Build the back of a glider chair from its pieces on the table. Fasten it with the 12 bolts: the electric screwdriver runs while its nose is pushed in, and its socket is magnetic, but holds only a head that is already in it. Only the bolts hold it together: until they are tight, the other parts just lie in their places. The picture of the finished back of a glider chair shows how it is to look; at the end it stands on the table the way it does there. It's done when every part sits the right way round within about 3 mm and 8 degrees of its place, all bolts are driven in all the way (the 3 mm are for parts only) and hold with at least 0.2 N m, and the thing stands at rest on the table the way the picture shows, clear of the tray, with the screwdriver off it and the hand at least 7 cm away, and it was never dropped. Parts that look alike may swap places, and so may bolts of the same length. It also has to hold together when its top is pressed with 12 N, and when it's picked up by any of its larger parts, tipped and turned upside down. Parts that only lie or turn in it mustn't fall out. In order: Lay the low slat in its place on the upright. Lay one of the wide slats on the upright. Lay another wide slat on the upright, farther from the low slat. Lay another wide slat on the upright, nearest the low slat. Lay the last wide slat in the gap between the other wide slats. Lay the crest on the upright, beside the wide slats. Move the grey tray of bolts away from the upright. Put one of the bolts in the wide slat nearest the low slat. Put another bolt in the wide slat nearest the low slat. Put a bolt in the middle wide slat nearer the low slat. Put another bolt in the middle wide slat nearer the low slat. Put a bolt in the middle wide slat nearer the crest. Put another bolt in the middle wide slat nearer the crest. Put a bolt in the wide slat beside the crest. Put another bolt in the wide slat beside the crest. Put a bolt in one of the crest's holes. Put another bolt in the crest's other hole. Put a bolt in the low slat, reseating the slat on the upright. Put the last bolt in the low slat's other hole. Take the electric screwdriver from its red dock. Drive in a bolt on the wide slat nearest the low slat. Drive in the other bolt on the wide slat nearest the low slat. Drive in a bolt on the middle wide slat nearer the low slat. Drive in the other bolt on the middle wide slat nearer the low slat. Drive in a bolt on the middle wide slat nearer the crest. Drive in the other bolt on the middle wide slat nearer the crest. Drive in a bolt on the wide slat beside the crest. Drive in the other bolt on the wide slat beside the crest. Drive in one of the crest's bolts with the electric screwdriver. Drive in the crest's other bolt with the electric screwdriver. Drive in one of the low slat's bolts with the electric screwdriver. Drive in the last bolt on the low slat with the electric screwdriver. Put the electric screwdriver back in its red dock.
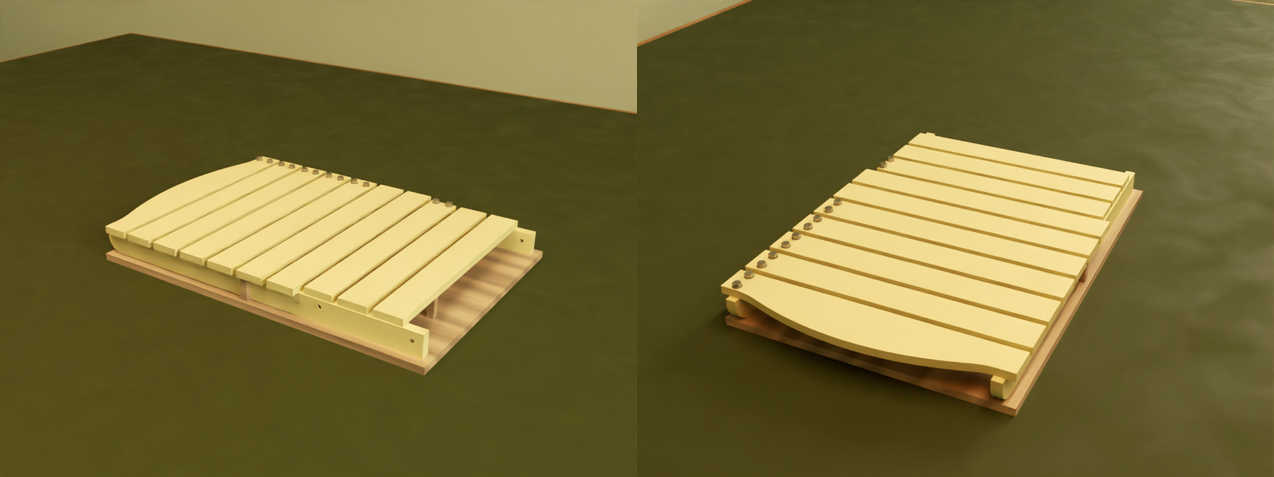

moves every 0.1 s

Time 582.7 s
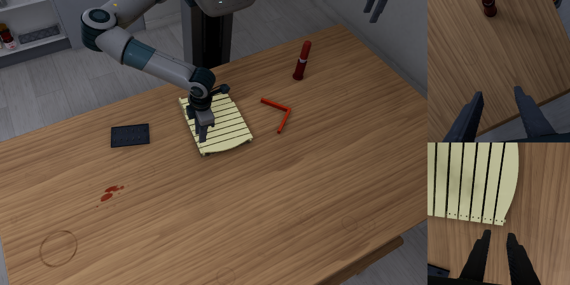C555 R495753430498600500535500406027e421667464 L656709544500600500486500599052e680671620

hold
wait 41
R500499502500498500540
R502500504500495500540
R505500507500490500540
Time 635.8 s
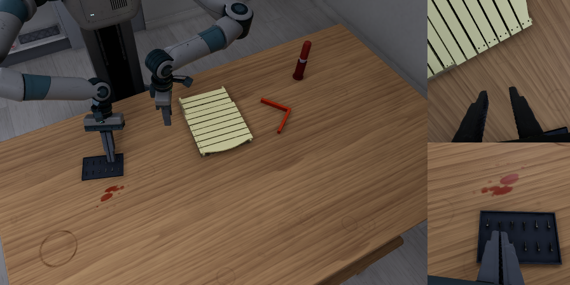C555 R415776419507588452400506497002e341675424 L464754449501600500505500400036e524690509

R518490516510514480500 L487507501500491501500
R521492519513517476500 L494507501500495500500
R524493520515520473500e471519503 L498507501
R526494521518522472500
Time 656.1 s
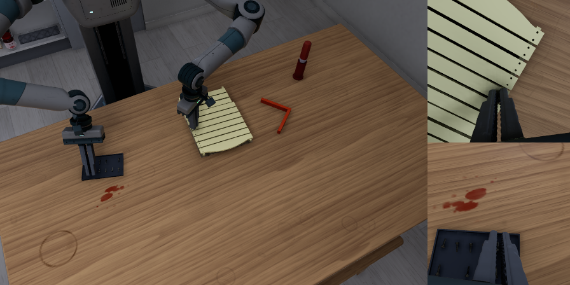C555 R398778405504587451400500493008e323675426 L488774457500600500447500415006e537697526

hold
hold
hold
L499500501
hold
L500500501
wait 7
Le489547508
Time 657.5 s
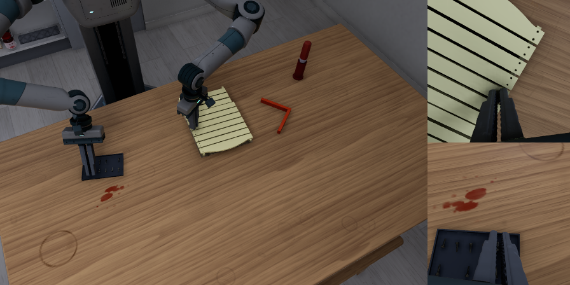C555 R398778405504587451400500493008e324675427 L487774457500600500447500415006e537697526

hold
hold
hold
hold
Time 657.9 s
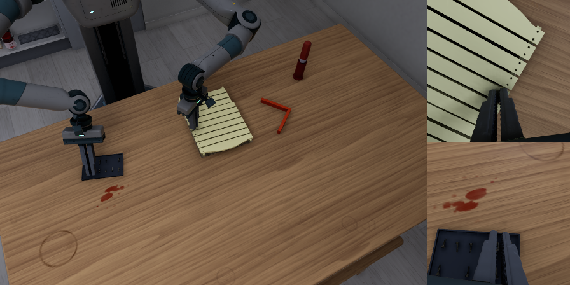C555 R398778405504587451400500492008e323675426 L488774457500600500447500415006e534709528

hold
hold
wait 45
L500500501500500500506
R499501501500499500500
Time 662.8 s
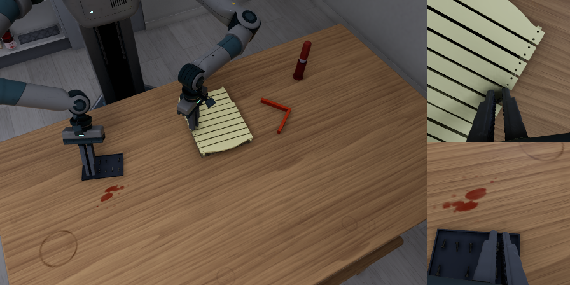C555 R398778405504587451400500492008e323675426 L488774457500600500447500415012e534709528

R499502501500498500500
R499504500500497500500
R500505500500496500500 L500498501
R500505501 L500497501
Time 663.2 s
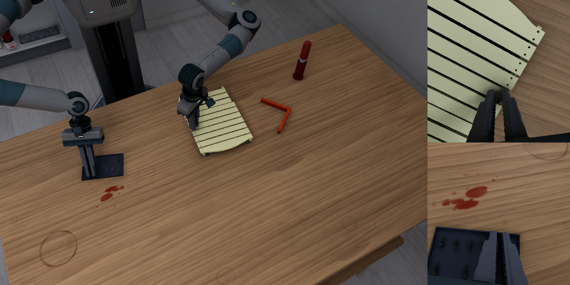C555 R398779405506587451401500489008e323676427 L488774457500600500447501415012e534709528

R500503501 L500495501
R500502501 L500492501
L499489500500499500500
L496485499500496500500
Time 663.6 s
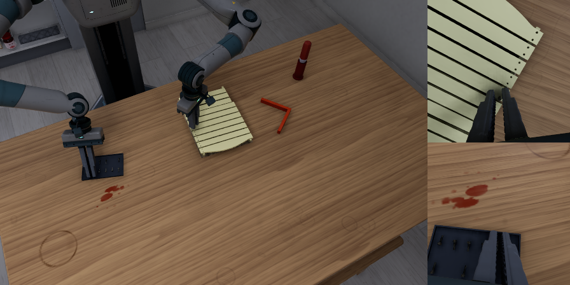C555 R398780405506587451401500488008e322677427 L487772457500600500448501415012e534708528

R500499501499500500497 L490481498500492500524
L483478496500487500500
R500499501500500500497 L475476494500482500500
L466475492500476500500
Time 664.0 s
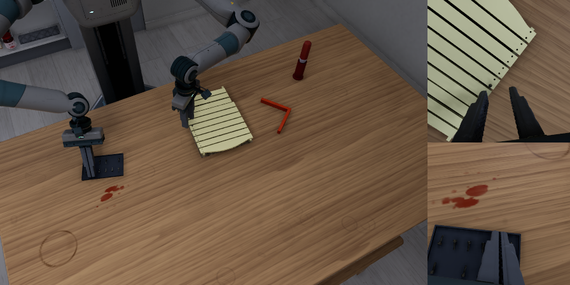C555 R398780405506587451401500488002e323677427 L481764455500600500463500407036e532706524

L461474490500472500500e481484471
R499497501 L460475490500470500500
R500494502 L463479491500472500500e480485472
R501491503500501499500 L468486493500476500500
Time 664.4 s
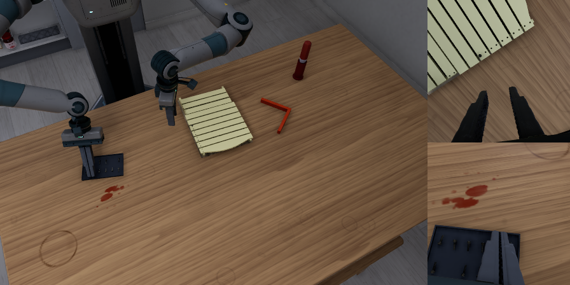C555 R398780405506587451401500488002e322676427 L467756451500600500498500400036e525701514

R505488504501502497500 L475493495500481500500
R509486507503505493500 L483499497500487500500
R515487513505508488500 L490503499500492501500
R521488518508513483500 L495505500
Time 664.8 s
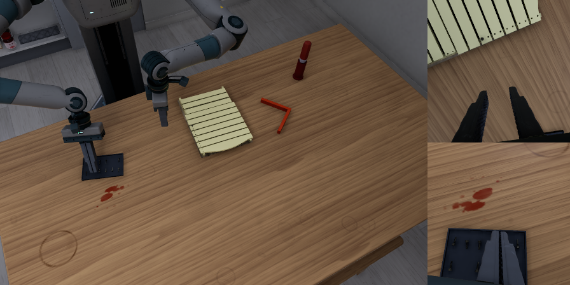C555 R401775408512588454401511496002e320675427 L461756449500600500514500401036e521702509

R527491522512516479500 L498504501
R532492526515519475500e488513504 L500502501
R535493529517522472500
R537493531519523472500
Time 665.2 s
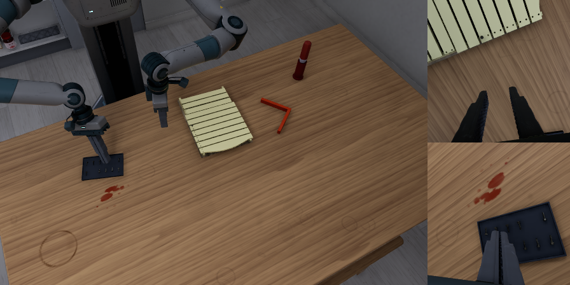C555 R413773417529589465411538524002e316680429 L461757449500600500514500401036e520702509

R537493532522523473500
R537492531524522474500e491522505
R538491531526522475500
R538491531527521476500
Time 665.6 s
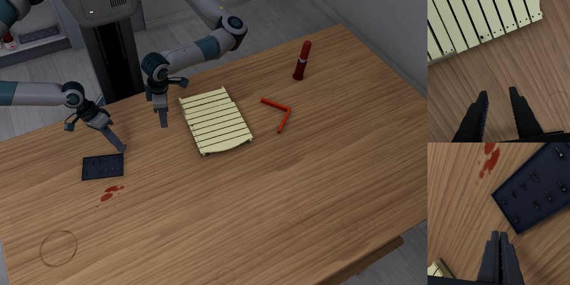C555 R426770428549585481437550560002e313688430 L461757449500600500514500401036e520702509

R538492531529521478500
R537493531530520480500e501526505
R537493531531519482500
R537492531532518483500
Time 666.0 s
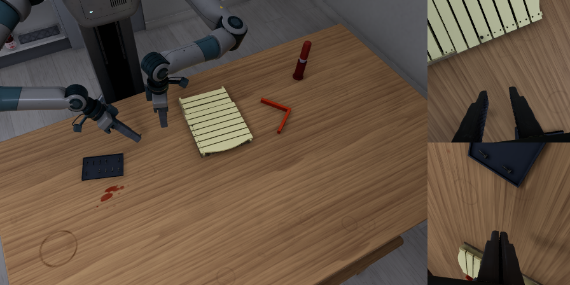C555 R440768438566575497467533588002e313697432 L461757449500600500514500401036e520702509

R536492529530516485500
R535492525526513488500e513523503
R533493521521509491500
R529495516515506494500
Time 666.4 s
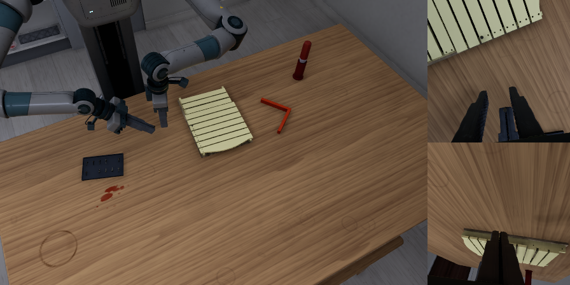C555 R452766447576565508484506599002e317706433 L461757449500600500514500401036e520702509

R523497511510504496500
R517498507
R510498504
R505498503
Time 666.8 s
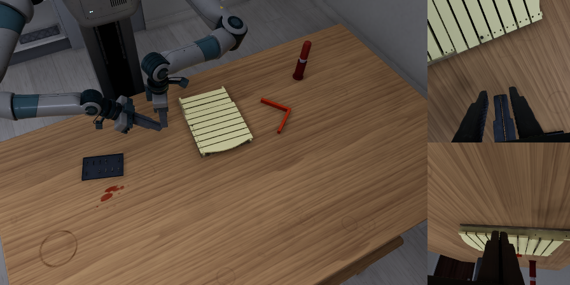C555 R458765449578562510487500599002e322710434 L461757449500600500514500401036e520702509

hold
hold
hold
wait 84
L500500501500500500493
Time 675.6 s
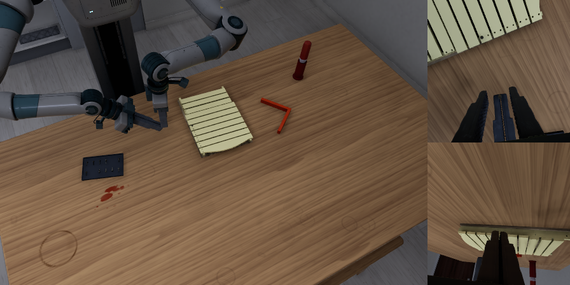C555 R458765449578562510487500599002e322710433 L461757449500600500514500401034e520702509

L500502501
L500504501500500500493
L500506501
L500506501500500500492
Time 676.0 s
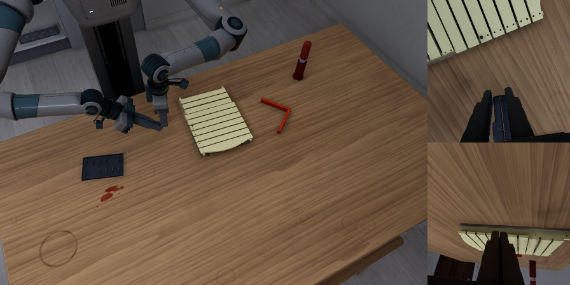C555 R458765449578562510487500599002e322710433 L461759449500600501514501401014e520703510

L500506501
L500505501
L500504501
L500502501
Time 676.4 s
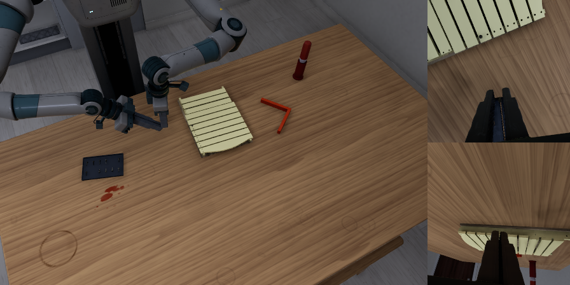C555 R458765449578562510487500599002e322710433 L461761449500600501514501401014e520704510

hold
hold
L500499501500500500494
hold
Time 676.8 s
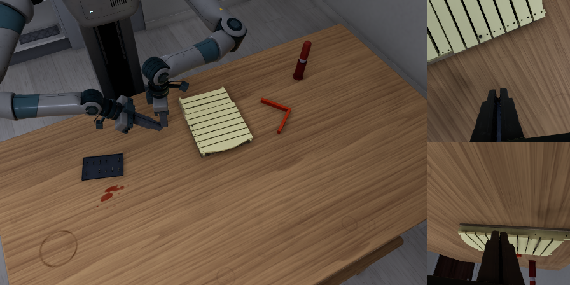C555 R458765449578562511486500599002e322710433 L461761449500600501514501401007e520704510

L500499501500500500497
hold
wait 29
R500499501500500500514
R500499501500500500507
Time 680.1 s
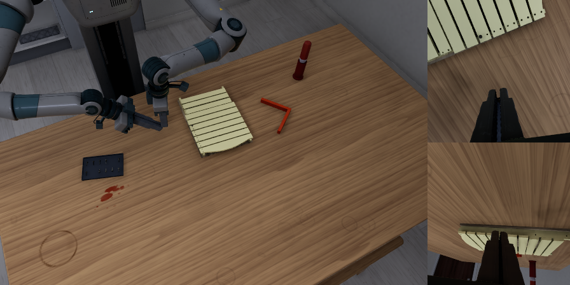C555 R458765449578562510487500599006e322710433 L461761449500600501514501401006e520704510

hold
hold
hold
R499500501
R497500501
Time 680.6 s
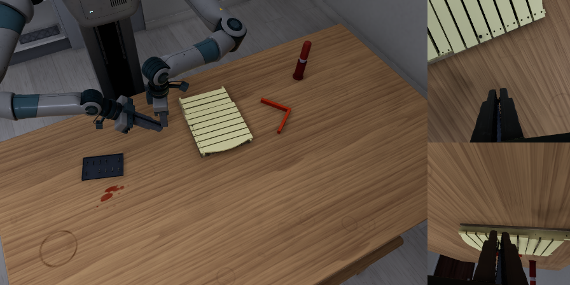C555 R457765449578562510487500599008e322710433 L461761449500600501514501401006e520704510

R494499501
R492499500 L501497501
R488499498497499501500 L505496502499501500500
R484500496493497503500 L509495503499503500500
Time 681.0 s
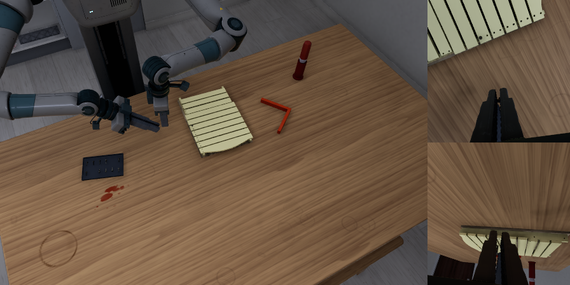C555 R454765448577563510486502599008e319709434 L462760449500600500513500401006e520704510

R479502492487495505500e491485497 L516496505500507500500
R476504489481492508500 L523498506500511500500
R474505486475489511500 L532502508500517500500
R472505482471486514500 L540506510500523500500
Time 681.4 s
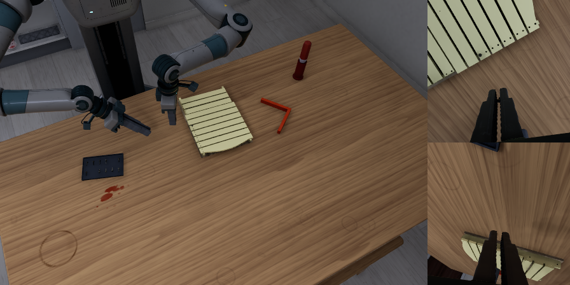C555 R445767443570572501474524594008e316703433 L471760451500600500497500400006e525703514

R470505480469483517500 L546510512500528500500
R468505479468482519500e508471491 L549512514500530500500
R468504478469480521500 L546514514500529499500
R468504477470480523500 L541513512499525499500
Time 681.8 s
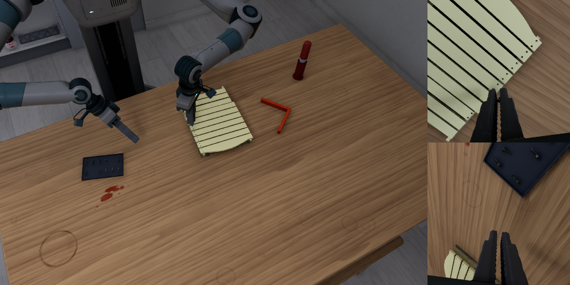C555 R434769435553583485446547570008e317694430 L487765456500600501462501407006e534702524

R468504477472479525500 L532513509499520500500
R467504476474478526500 L523512506500514500500
R467503477476478528500e524470491 L514511504500508500500
R467503478478478529500 L506508502500504499500
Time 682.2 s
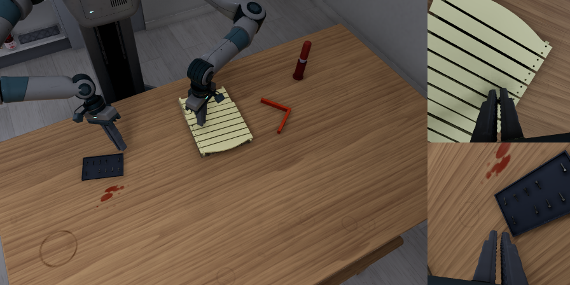C555 R422771427532589468417543536008e322684427 L495769457500600500448500415006e538702531

R468503480481478530500 L502506501
R469503481483479530500 L500504501
R473505483486481527500 L499502500
R477508486489484524500
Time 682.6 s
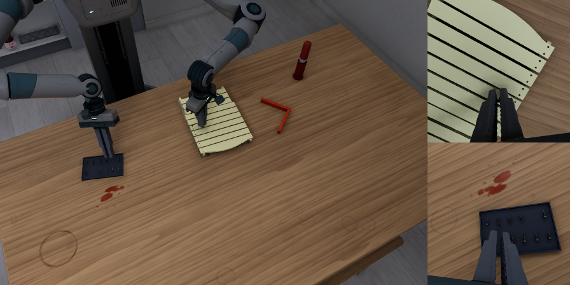C555 R412772420511589455401515506008e331676425 L495771457501600500447501415006e538703531

R483511490492489518500
R488511494495493513500e519498498
R493509498497496507500
R497507500
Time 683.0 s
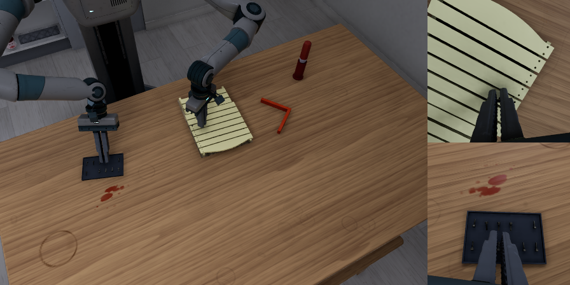C555 R408776417502587451400500496008e337675425 L495771457501600500447501415006e538703531

hold
hold
hold
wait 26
L496500499
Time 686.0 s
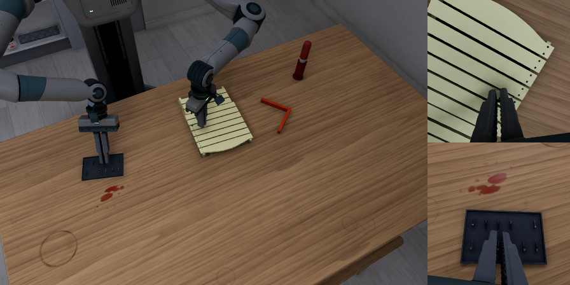C555 R408777417502587450400500496008e338676425 L495771457501600500447501415006e538703531

L490501495
L485502493
L484501492
L488500494
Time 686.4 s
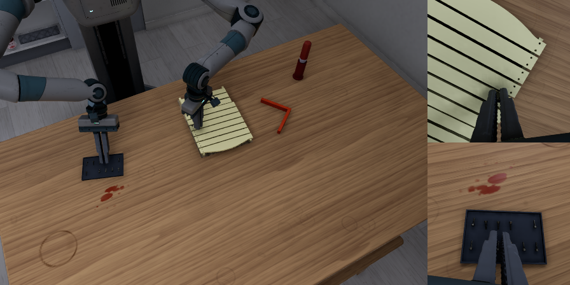C555 R408777417502587450400500496008e338676425 L491772455501600500447501415006e536703527

L492500496
hold
L498500500
L499501501
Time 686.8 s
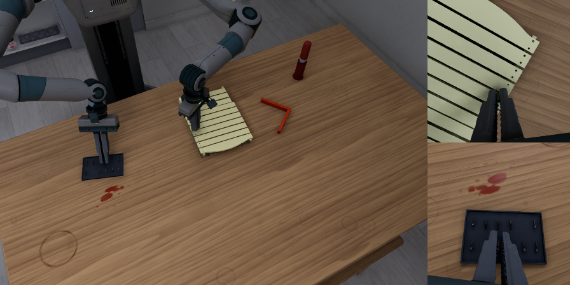C555 R408777417502587450400500496008e338676425 L489772454501600500447501415006e534704526

hold
hold
L500500501500500501500
hold
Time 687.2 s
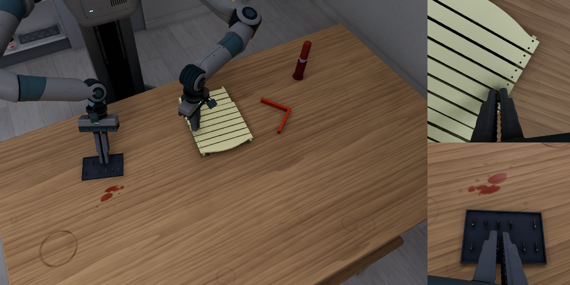C555 R408777417502587450400500496008e338676425 L489772454501600500447501415006e534704526

L500501502
L499501502
L499500501
hold
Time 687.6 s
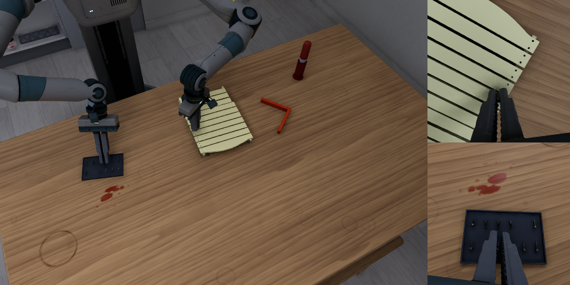C555 R408777417502587450400500496008e338676425 L489772454500600500447500415006e534704526

L499501501
hold
hold
hold
hold
L500500501
hold
hold
L499501501
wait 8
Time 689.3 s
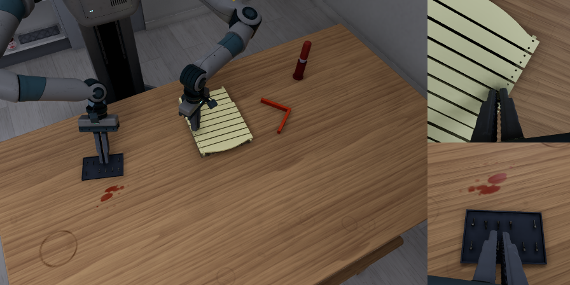C555 R408777417502587450400500496008e338676425 L489772454500600500447501415006e534704526

Le493520502
hold
L499500501
hold
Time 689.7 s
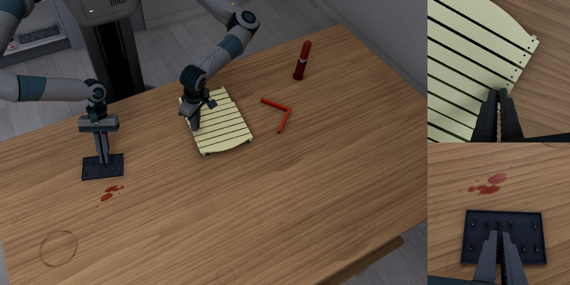C555 R408777417502587450400500496008e338676425 L489773454500600500447500415006e533709527

L500499501
hold
hold
hold
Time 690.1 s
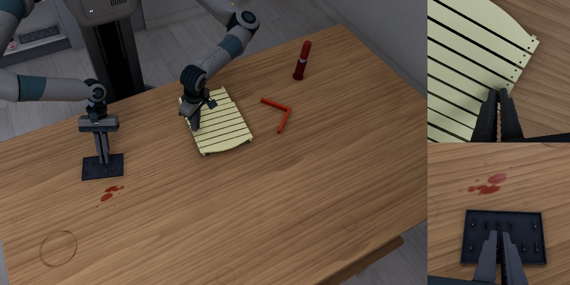C555 R408777417502587450400500496008e338676425 L489773454500600500447500415006e533709527

hold
hold
hold
hold
